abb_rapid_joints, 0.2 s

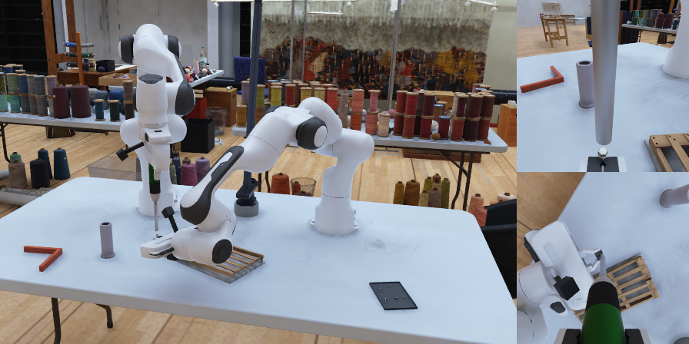R joints 33 -1 -10 120 0 60 -104, 560 -149 328, 1 0 -100, -80 -60 0, 32. L joints 23 56 9 82 76 79 44, 568 -139 117, -49 -85 -19, -87 49 0, 2. Camera 1976 465 808, -93 -20 -30, -21 98 2
T_ROB_R: MoveAbsJ [33.1,-0.7,-10.1,120.1,-0.4,60.4,-103.9], vmax, fine, tool0;
T_ROB_R: g_MoveTo 32.5;
T_ROB_L: MoveAbsJ [22.6,55.8,8.7,82.0,76.0,78.6,43.9], vmax, fine, tool0;
T_ROB_L: g_MoveTo 1.6;

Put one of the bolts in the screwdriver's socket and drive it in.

T_ROB_R: MoveAbsJ [33.0,-0.2,-10.0,120.6,-0.4,59.4,-104.0], vmax, fine, tool0;
T_ROB_R: g_MoveTo 0.3;
T_ROB_L: MoveAbsJ [22.6,55.7,8.7,82.0,76.0,78.7,43.9], vmax, fine, tool0;
T_ROB_L: g_MoveTo 0.0;
